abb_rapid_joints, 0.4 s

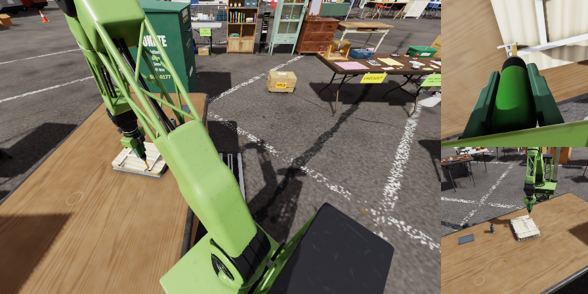R joints -2 32 124 1 24 -33, 699 25 161, 0 1 -100, 56 -83 0, 33. Torso joints 626. Base. Camera -2 138 790, 51 -49 -71, -70 -72 0
MoveAbsJ [-2.0,32.4,123.7,1.2,23.8,-32.8], vmax, fine, tool0;
g_MoveTo 32.7;
Set_torso [626.1];
Set_base [0.0,0.0,0.0];

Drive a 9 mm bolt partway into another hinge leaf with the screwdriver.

MoveAbsJ [-2.1,32.6,123.7,1.0,23.6,-32.6], vmax, fine, tool0;
g_MoveTo 0.4;
